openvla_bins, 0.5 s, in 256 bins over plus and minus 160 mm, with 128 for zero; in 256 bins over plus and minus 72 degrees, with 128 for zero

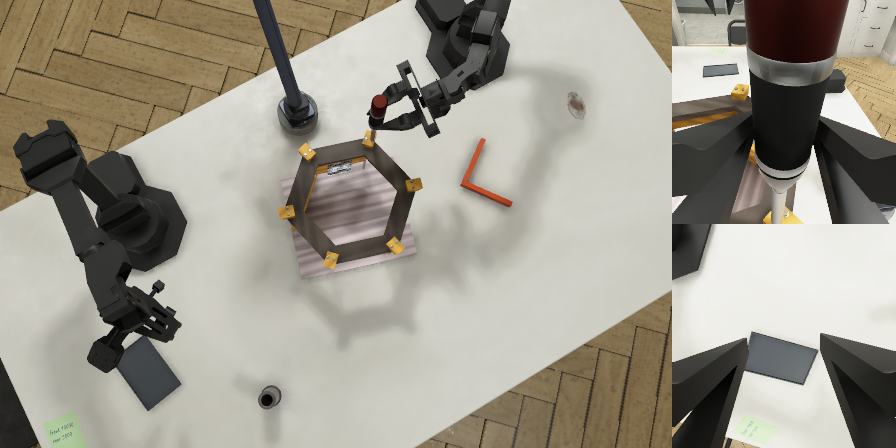R -347 171 1130, 0 20 98, 86 49 -10, 40. L 78 -203 1140, -89 40 24, -36 -91 18, 30. Camera 1414, 0 -19 -98

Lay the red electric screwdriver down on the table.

128 128 128 128 128 128 156 128 125 111 128 128 128 98
